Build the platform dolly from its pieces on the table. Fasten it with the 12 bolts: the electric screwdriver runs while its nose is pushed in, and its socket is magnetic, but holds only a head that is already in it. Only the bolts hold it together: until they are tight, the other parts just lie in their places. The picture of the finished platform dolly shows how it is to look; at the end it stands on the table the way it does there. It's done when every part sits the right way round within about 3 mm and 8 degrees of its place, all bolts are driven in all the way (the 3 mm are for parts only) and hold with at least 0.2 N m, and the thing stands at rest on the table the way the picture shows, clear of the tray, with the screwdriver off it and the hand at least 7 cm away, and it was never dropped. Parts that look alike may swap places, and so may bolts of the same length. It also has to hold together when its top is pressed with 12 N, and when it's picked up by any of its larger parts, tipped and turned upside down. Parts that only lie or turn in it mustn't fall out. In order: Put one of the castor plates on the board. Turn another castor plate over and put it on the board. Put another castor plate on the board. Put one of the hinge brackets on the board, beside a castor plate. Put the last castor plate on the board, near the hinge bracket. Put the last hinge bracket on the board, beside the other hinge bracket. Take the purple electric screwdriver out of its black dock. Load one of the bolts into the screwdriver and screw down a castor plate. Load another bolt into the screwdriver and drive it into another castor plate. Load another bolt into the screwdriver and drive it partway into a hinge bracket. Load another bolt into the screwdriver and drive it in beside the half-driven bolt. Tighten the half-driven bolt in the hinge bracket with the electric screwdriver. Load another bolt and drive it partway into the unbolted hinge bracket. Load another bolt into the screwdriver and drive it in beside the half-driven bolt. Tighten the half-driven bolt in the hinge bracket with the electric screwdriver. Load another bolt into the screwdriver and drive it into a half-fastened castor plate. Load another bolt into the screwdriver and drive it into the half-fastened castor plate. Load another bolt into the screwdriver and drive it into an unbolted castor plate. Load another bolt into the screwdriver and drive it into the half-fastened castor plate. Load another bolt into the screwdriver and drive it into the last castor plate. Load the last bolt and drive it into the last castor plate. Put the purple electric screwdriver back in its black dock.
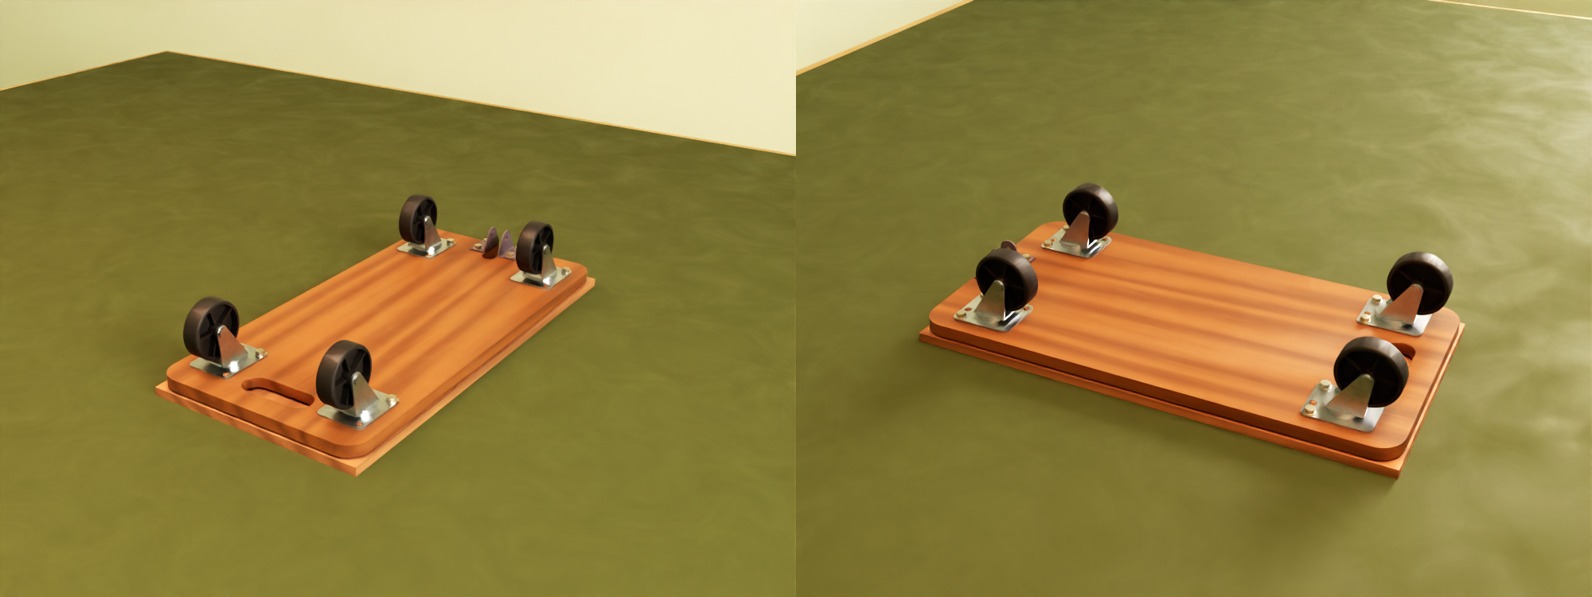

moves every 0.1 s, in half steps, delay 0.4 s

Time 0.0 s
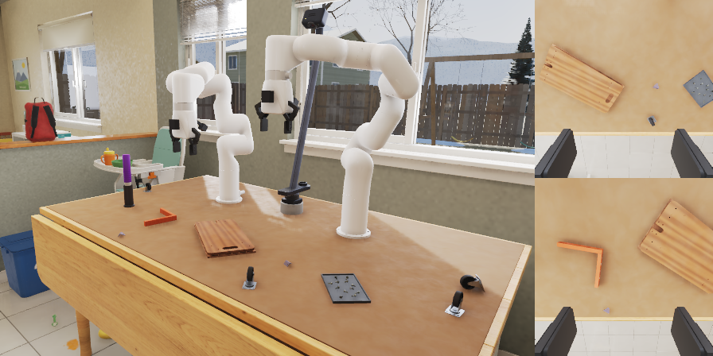C513 R422556603500600500577500437089e436489708 L506529553500600500577500437089e606488582

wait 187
R500500500500500500460 L500500500500500500460
R495502509500510500460 L498508493500490500460
R487506518500522500460 L496518486500476500460
R477512531500538500460 L493530475500460500500
R474516541500552500460 L491538465500448500460
R466520550500562500468 L491548457500438500460
R464522554500564500500 L489546455499434501500
R464522554500566500500 L488548457500434500500
R463522553500566500500 L490550461500434500500
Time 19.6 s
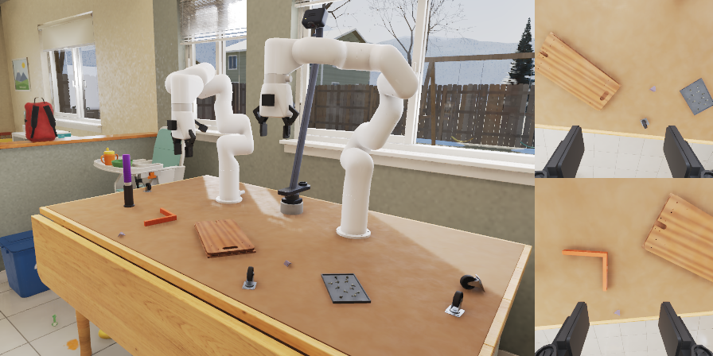C513 R418557608500600500562500421059e438490714 L505534549500600500590500456068e604487583

R464520554500566500500 L491552459499432501500
R466516555500566500500 L489548458499434501500
R466512558500566500500 L489548455499434501500
R468508560500564500500 L488546457499434501500
R466506558500564500500e534512522 L488544457499434501500
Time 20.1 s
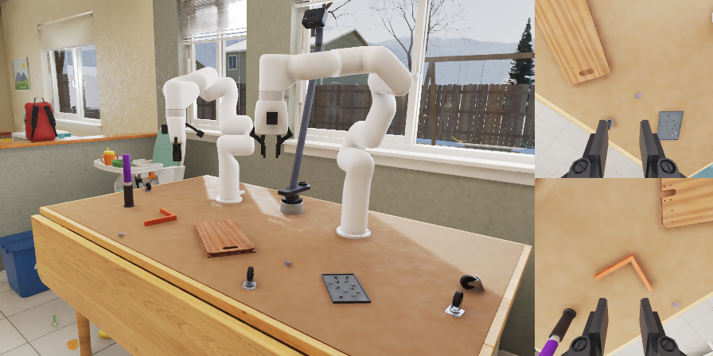C513 R408563622500600500505500400032e444493724 L502547538500600500599500517032e597485585

R466506558503566500500 L488548457500432500500
R465506557503566500500 L489546458500432500500
R464504554500566500500 L491544459499434501500
R463504556500566500500 L491546457499434501500
R463504556500566500500 L491550454500432500500
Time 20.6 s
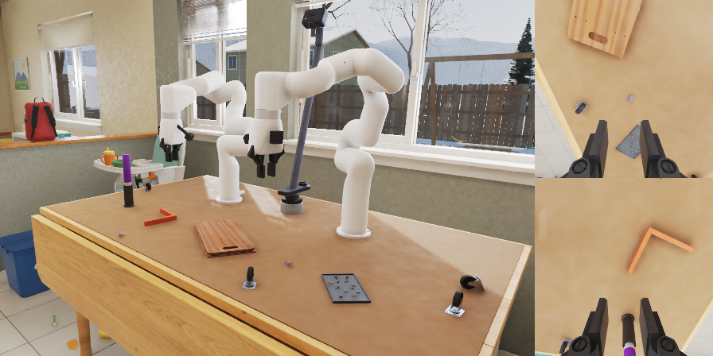C513 R399566638500600499445500416032e454496730 L499560526500600500569500572032e586484583

R463502556501566501500 L491550454500432500500
R467502554501564501500 L489546455497434500500
R469500555500566500500 L488546457497434500500
R467500557500564500500 L488546460499434501500
R465500557500564500500e518494484 L489546455499434501500
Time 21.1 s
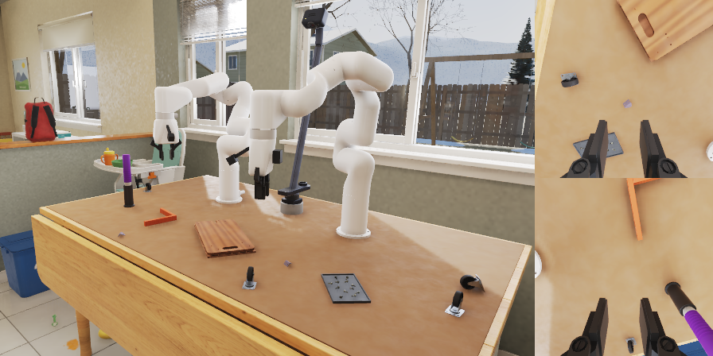C513 R389567653501600499406500465032e465496729 L496573514500600501512499599032e575485578

R466500555500564500500 L491546457499434501500
R466498555501566501500 L489550458500434500500
R467498554501566501500 L489552452500434500500
R466504555500564500500 L488550454499434501500
R463508556500566500500 L492546452499432501500
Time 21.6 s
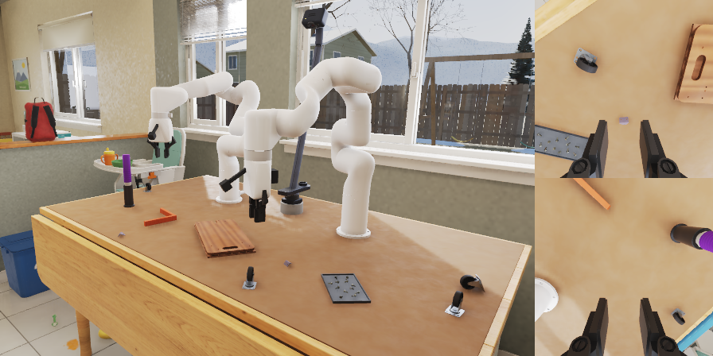C513 R380568669501600499404501527032e471495724 L493586502500600500451500587032e563488571

R464514554500566500500 L492544458499438501500e452528481
R462524557500566500500 L494546462499442499500
R462532560500566500500 L493536472499454499500
R464538554501564501500 L495522479499470501500
R464544554501566501500 L497510489499484501500
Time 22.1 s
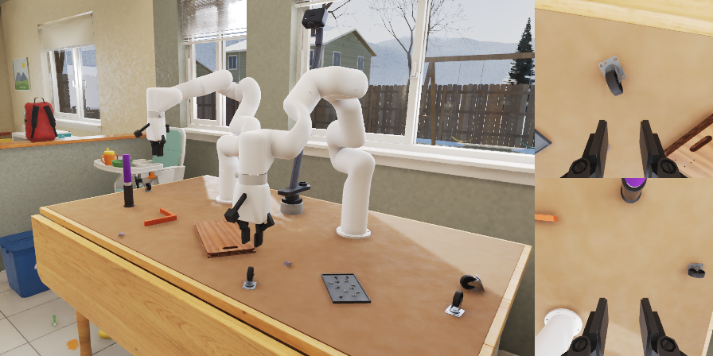C513 R371568683500600500438500578032e471491716 L490599489500600500409500541032e550495564

R464550551500566500500
R463560556500566500500
R464564554501564501500
R466570555501566501500
R467570557500566503500
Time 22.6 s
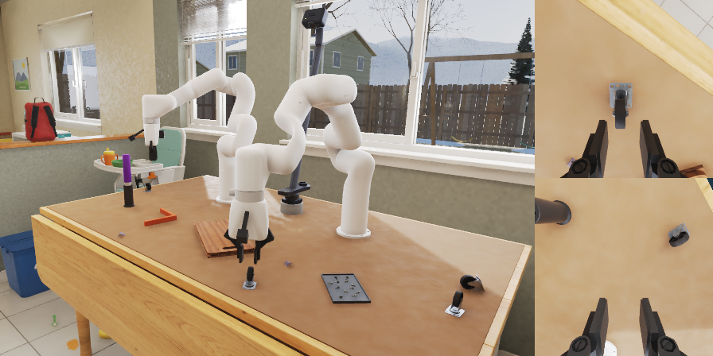C513 R361578699501600500496500600032e461486705 L489606484500600500401500510032e545499561

R470568554500562503500
R471562550500556503500
R476548538501544501500
R483532525501528501500
R491518510500514503500
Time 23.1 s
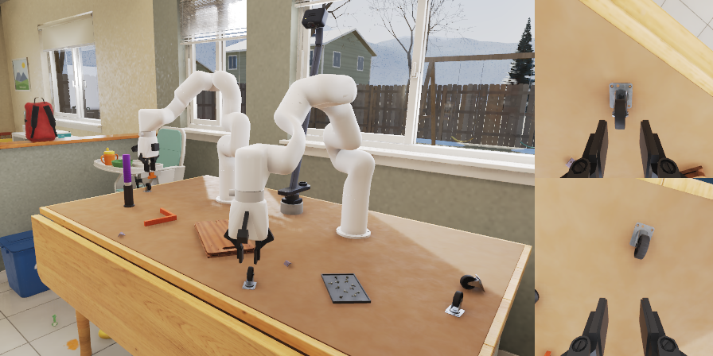C513 R351596714501600500555500583032e439485691 L489606484500600499401500511032e545498562

hold
R500500500
R499500499500500500500
hold
hold
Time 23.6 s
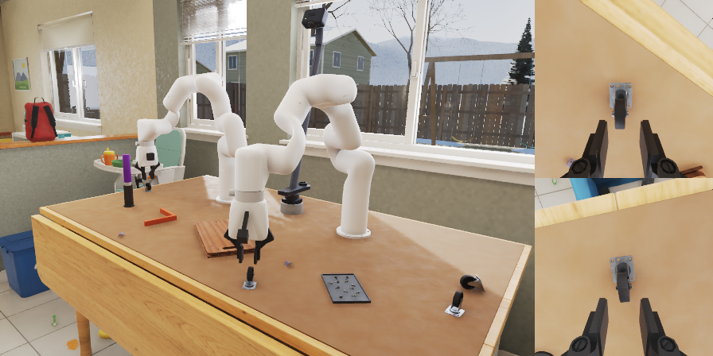C513 R347606722500600500578500563032e429489686 L489606484500600499401500511032e545498562

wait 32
L501502501
L504510501500502500500
L509520502
L509526502500502500500
L504524501
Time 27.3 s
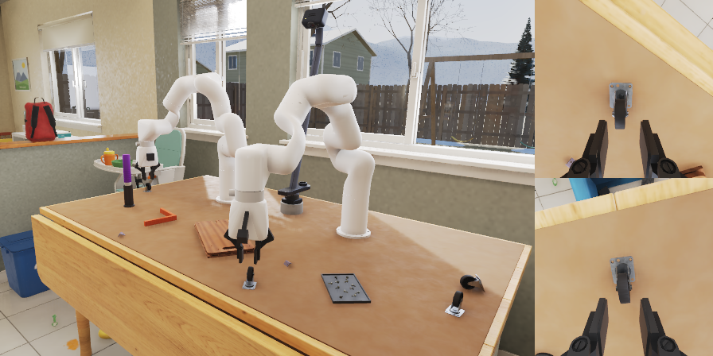C513 R347606722500600500578500563032e428489686 L489606484500600499401500511032e545498562

L500522500
L500518500
L500510500
L499502499
hold
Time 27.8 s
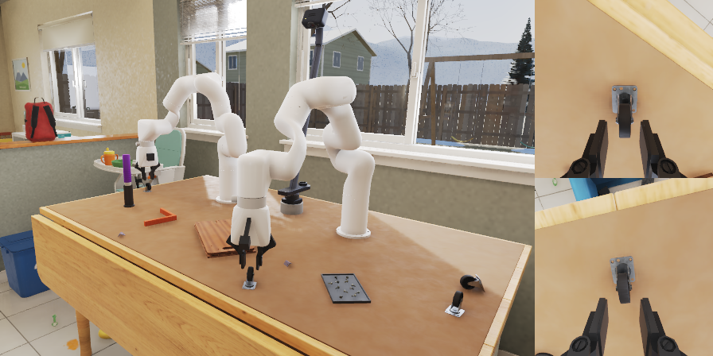C513 R347606722500600500578500563032e428489686 L491611484500600499401500512032e543500560

hold
L500500500500500500468
hold
hold
hold
hold
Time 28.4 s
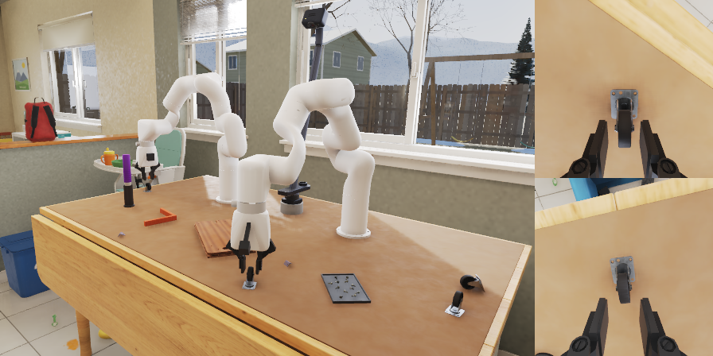C513 R347606722500600500578500563032e428489686 L491614484500600499401500512032e543500560

hold
hold
hold
hold
hold
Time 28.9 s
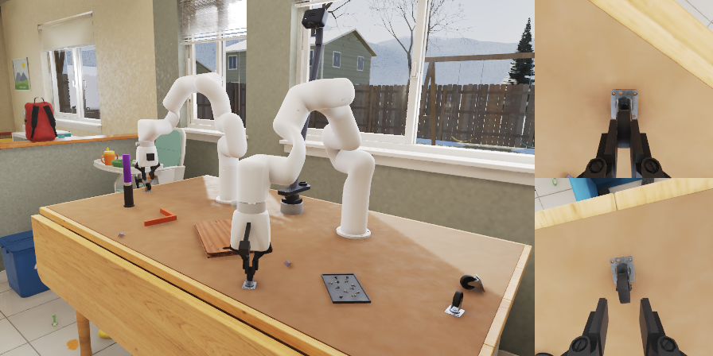C513 R347606722500600500578500563032e428489686 L491614484500600500401500512012e543500560

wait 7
L500490500
L499472501
L496454507500506500500
L493444523500516500500
L491446546500530500500
L485454570501548499500
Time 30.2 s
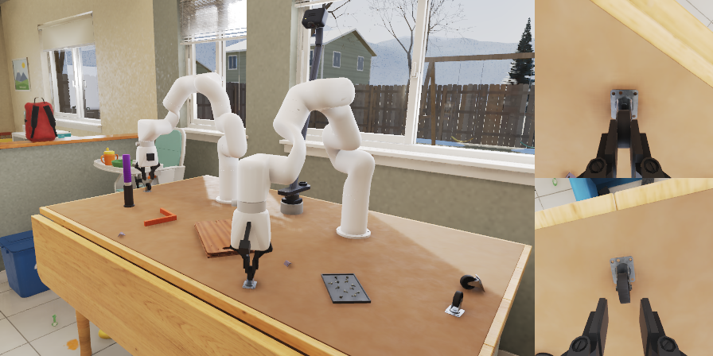C513 R347606722500600500578500563032e428489686 L491611484500600499401500512012e544499561

L482466589501562499500
L476468597500568500500
L479476594500566500500
L475484599501568499500
L475492599501568499500
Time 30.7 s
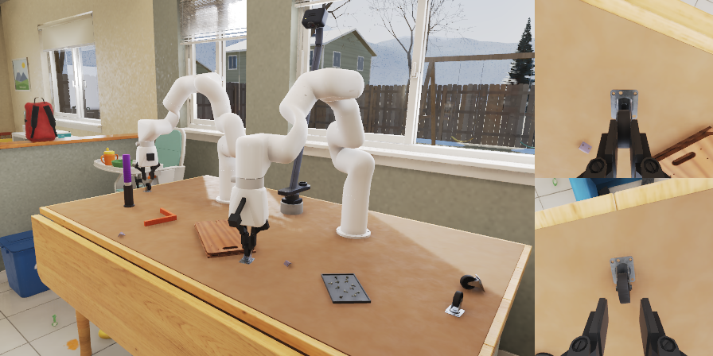C513 R347606722500600500578500563032e428489686 L487598499499600499411500546012e554492569

L477496600500568500500
L475494599500568500500
L481498596501564499500
L481498596500566500500
L479500594500566500500
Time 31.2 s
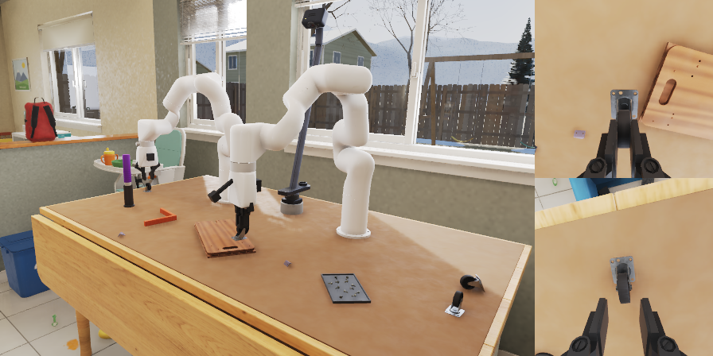C513 R347606722500600500578500563032e428489686 L481594525499600499457500590012e563487576

L475500599501568501500
L478502596500566500500
L479502597500568500500
L478504599501568499500
L475502599501566499500
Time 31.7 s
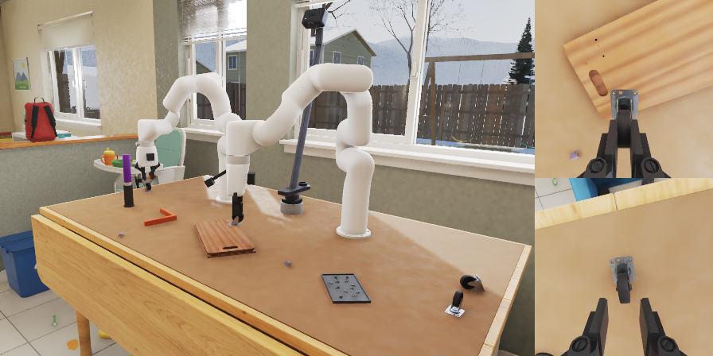C513 R347606722500600500578500563032e428489686 L475594551499600500518501598012e566486581

L475504599500568500500
L476504592501566501500
L477506590501564501500
L482514576500550500500
L486528552500534500500
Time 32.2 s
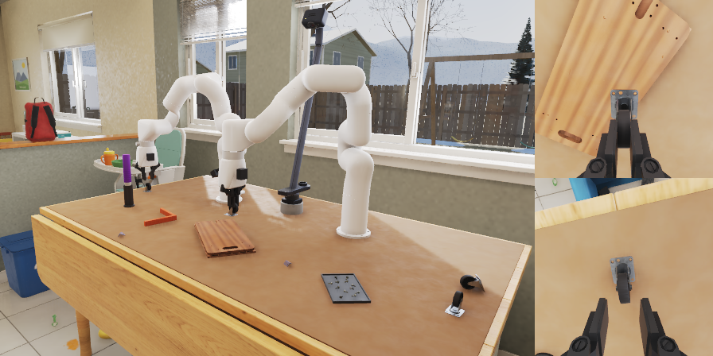C513 R347606722500600500578500563032e428489686 L469595578500600500573500568012e564486584

L493540523500518500500
L498538509501508501500
L499526504
hold
hold
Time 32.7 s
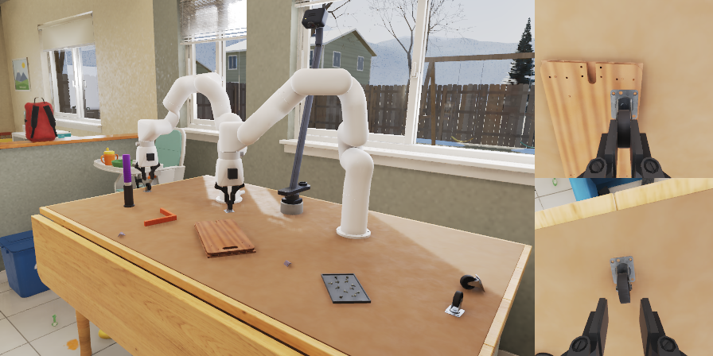C513 R347606722500600500578500563032e428489686 L465601595500600500594500533012e557488586

hold
hold
hold
hold
hold
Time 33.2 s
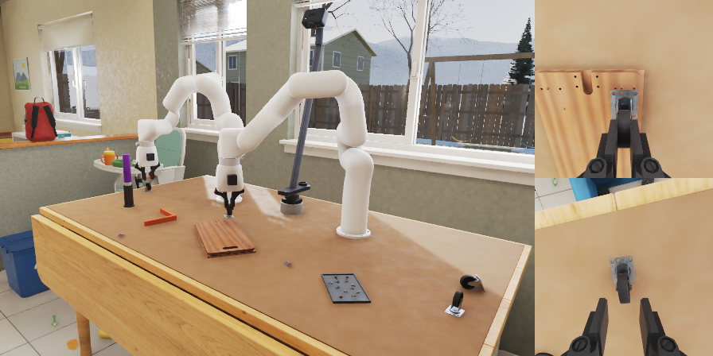C513 R347606722500600500578500563032e428489686 L465604596499600500595500532012e555489586

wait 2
L500502500
L501506499
L503512497
L500512497
L500512497
L500510500
L501512501
L500510503
L500508500
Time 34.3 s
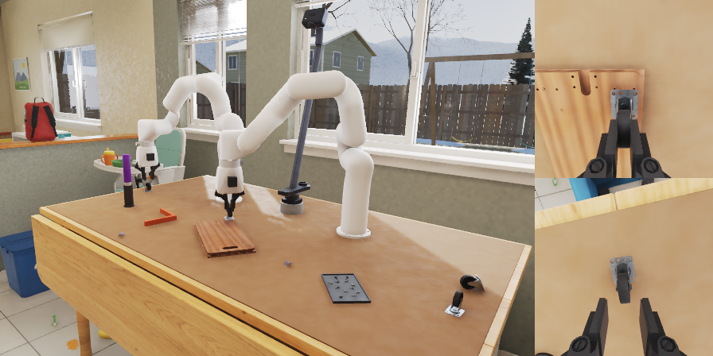C513 R347606722500600500578500563032e428489686 L465606595500600500595500532012e554490586

L500504500
L500504500
L500504500
L500504500
L501504501
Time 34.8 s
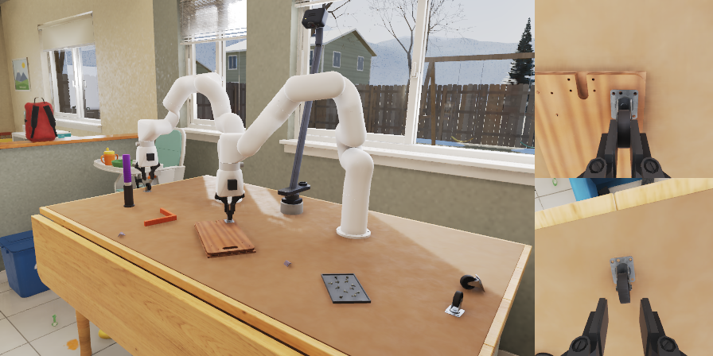C513 R347606722500600500578500563032e428489686 L465609595500600500595500532012e553490586

L501506501
L500500500
hold
L499498501
hold
hold
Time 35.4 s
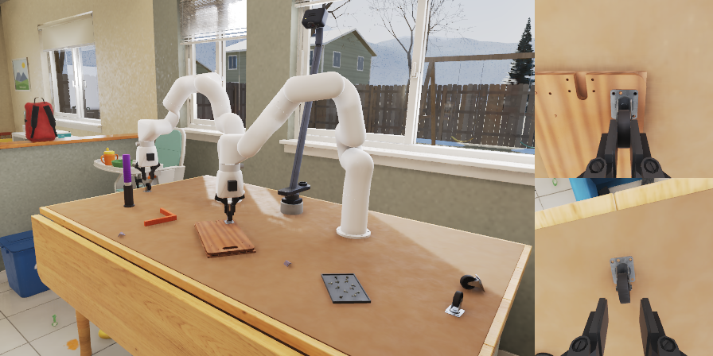C513 R347606722500600500578500563032e428489686 L465610595500600500595500532012e552490585

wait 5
L500500500500500500515
hold
hold
hold
L500500500
hold
hold
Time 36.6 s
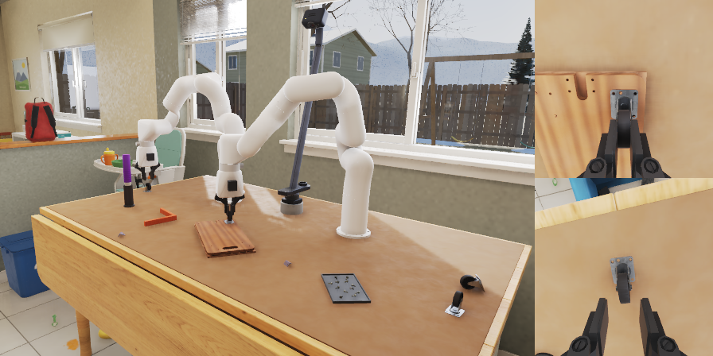C513 R347606722500600500578500563032e428489686 L465609595500600500595500532017e552490585

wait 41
L500494500
L501478501
L501460499500500500511
L508448488500498500500
L521452471499494499500
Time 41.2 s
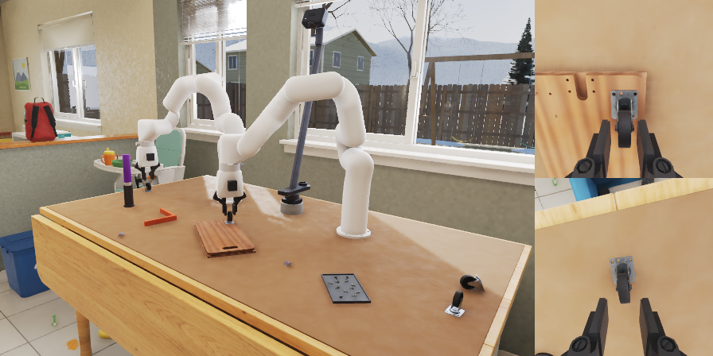C513 R347606722500600500578500563032e428489686 L465609595500600500595500532027e552490585

L543474450496490499500
L560498433494486497500
L566508425494484495500
L561508423493484496500
L567508420494484497500
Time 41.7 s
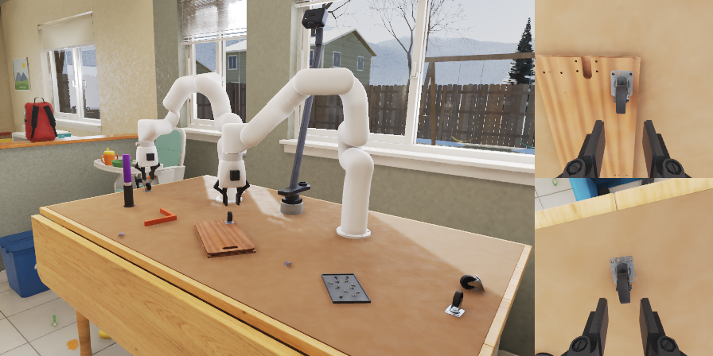C513 R347606722500600500578500563032e428489686 L470598589499600499594501535038e563486585

L570506417494484497500
L571504421494484495500
L572504430494484495500
L576504428493482496500
L577504433494484495500
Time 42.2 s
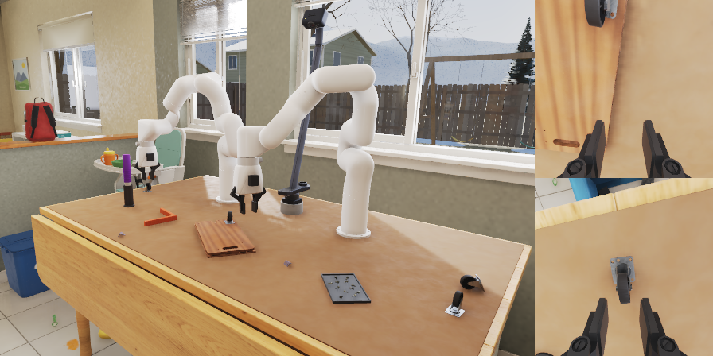C513 R347606722500600500578500563032e428489686 L488600567503600493587501549038e576484584

L575502433494484495500
L576502431494484495500
L580500432494484495500
L582498437494482495500
L581500438494482495500
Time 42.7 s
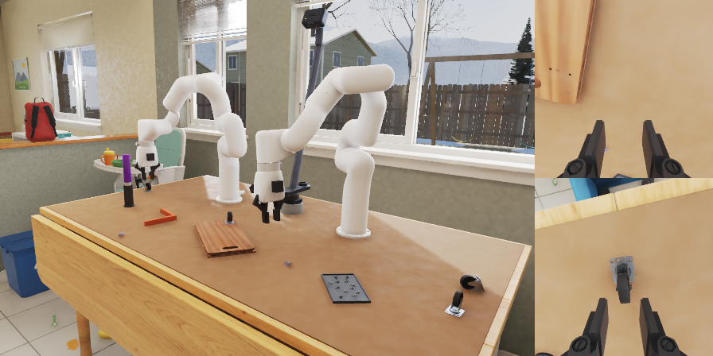C513 R347606722500600500578500563032e428489686 L509601548508599489578501562038e587484586

L578504444494484492500
L584502446494484492500
L587500446494482495500
L585504448494484495500
L587504446495484493500
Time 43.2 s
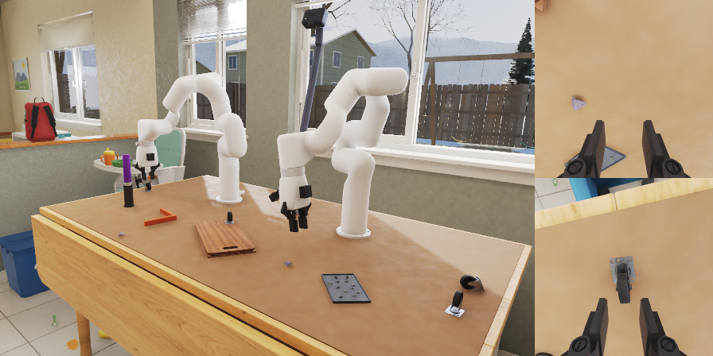C513 R347606722500600500578500563032e428489686 L530602531515598486568500574038e595485590

L590500449495484493500
L591496447494484492500
L592498449494482492500
L590500449495482493500
L590502449495484493500
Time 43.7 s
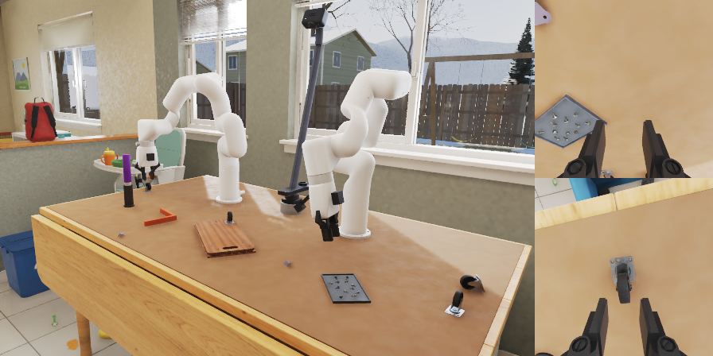C513 R347606722500600500578500563032e428489686 L555602516522596485555500583038e597486594

L590504452495484493500
L591506453497484492500
L591508456497484492500
L594508459497484492500
L597510461495484493500
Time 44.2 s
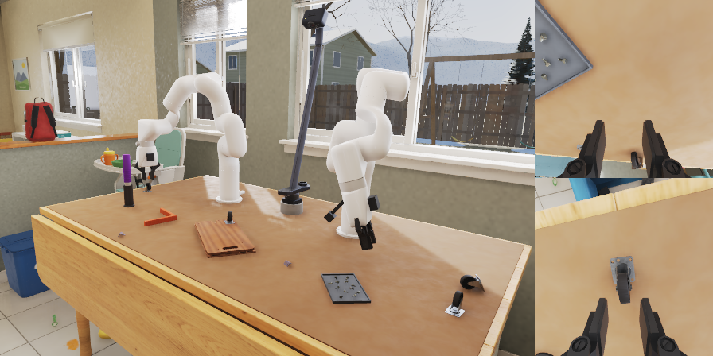C513 R347606722500600500578500563032e428489686 L579603503531594486541500591038e594485591

L599510465495484493500
L600512467498484493500
L602516468498484493500
L595518473498486493500
L589516473498486493500
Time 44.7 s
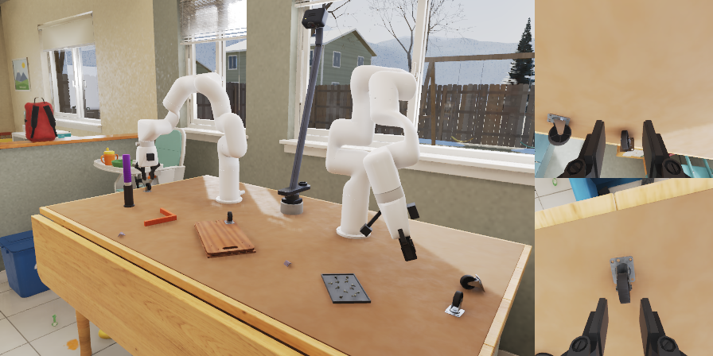C513 R347606722500600500578500563032e428489686 L605605492539592489527500596038e588484580

L579512472498488493500
L559506480497492494500
L533502487497494497500
L515500495
hold
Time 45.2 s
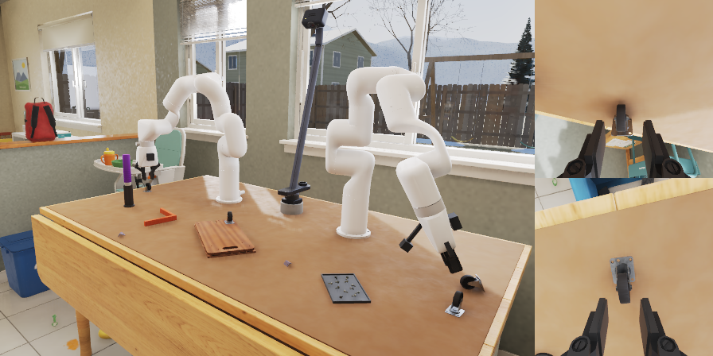C513 R347606722500600500578500563032e428489686 L631609485545589495513499599038e583487563

L499500499
hold
hold
hold
hold
hold
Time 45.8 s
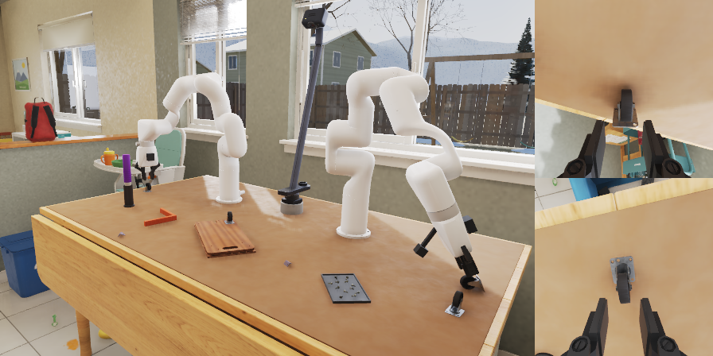C513 R347606722500600500578500563032e428489686 L635610483547588495510501599038e582489559

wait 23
L501508501500502500500
L504522504500504500500
L506532508500504500500e487512472
L504530504
L501526499500502500500
L499526499
L496520499
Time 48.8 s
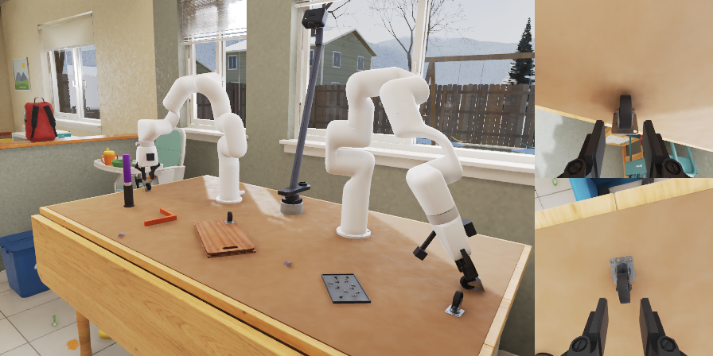C513 R347606722500600500578500563032e428489686 L636614484546588494512500599038e581490556

L497514500
L501506501
hold
hold
hold
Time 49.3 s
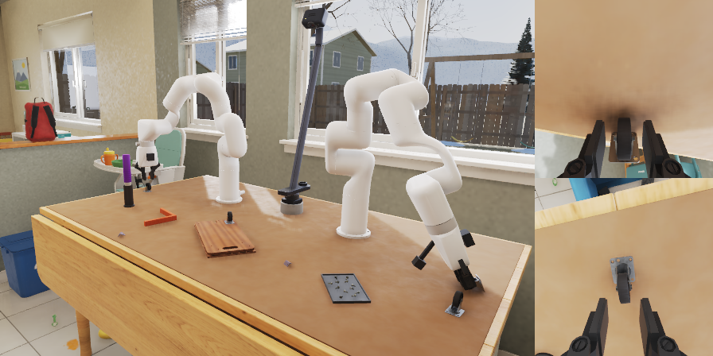C513 R347606722500600500578500563032e428489686 L636620484546588494513500599038e579493550

hold
L500500500500500500479
hold
hold
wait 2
L500500500500500500494
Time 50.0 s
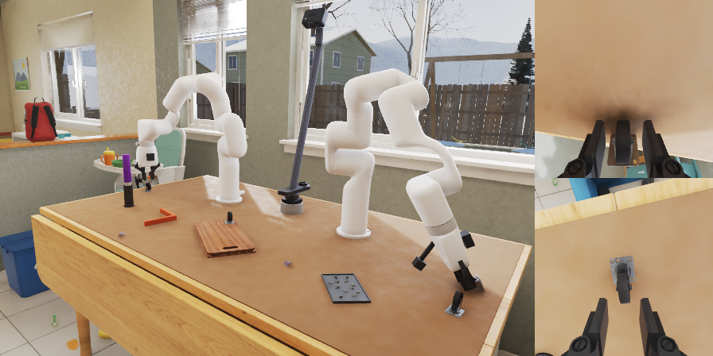C513 R347606722500600500578500563032e428489686 L636620484546588494513500599035e579493550

hold
hold
hold
hold
hold
